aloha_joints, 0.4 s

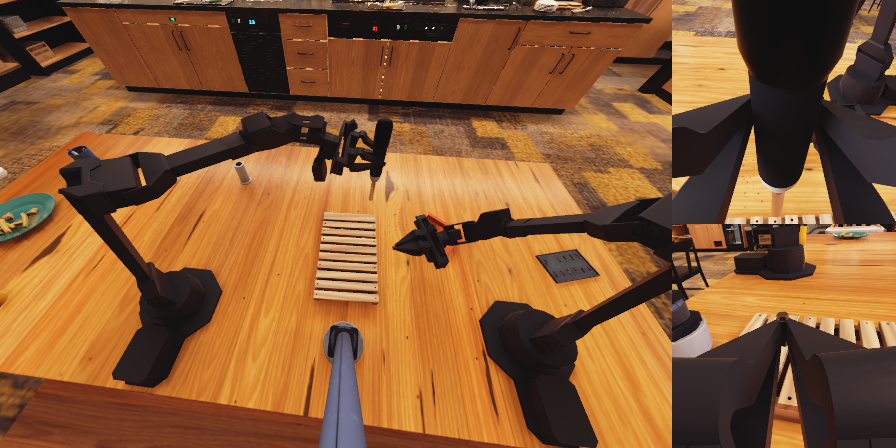R joints 35 9 137 101 74 33, 227 -120 140, -28 95 -13, 96 28 0, 2. L joints 49 14 78 66 45 106, 337 -46 334, -3 -95 -31, -100 3 0, 29. Camera -87 8 659, 58 6 -81, 11 -99 0
[0.850, 0.237, 1.365, 1.157, 0.787, 1.844, 0.45, 0.607, 0.158, 2.393, 1.770, 1.290, 0.582, 0.03]

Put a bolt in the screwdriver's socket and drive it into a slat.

[0.994, 0.267, 1.331, 1.150, 0.774, 1.858, 0.37, 0.619, 0.118, 2.343, 1.762, 1.264, 0.676, 0.00]
